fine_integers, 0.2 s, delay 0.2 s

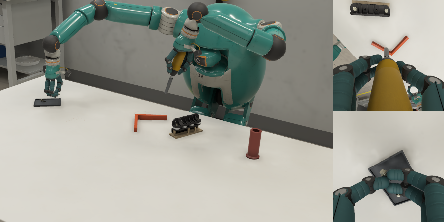R 509 -566 35, -8 -3 -100, 99 13 -8, 0, tips 0 -7 129, 12 6 130, -12 4 129. L 512 -8 253, -4 -34 -94, 89 -45 12, 22, tips 0 20 145, 12 -19 146, -12 -20 146. Base. Camera 2035 654 772, -84 -38 -38, -43 90 5
50912,-56606,3458,-20378,-23352,1149,0,0,-719,12885,1151,556,13011,-1152,370,12930,51215,-815,25293,24474,14692,-3114,2184,0,1973,14506,1151,-1862,14615,-1152,-1978,14622,0,0,0

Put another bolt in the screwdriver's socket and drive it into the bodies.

50698,-47729,4731,-20529,-20204,-972,0,0,-629,12811,1152,289,12870,-1151,373,12896,51221,-802,25361,24478,14699,-3112,681,0,165,13747,1151,-522,14156,-1151,-505,14030,1,0,0
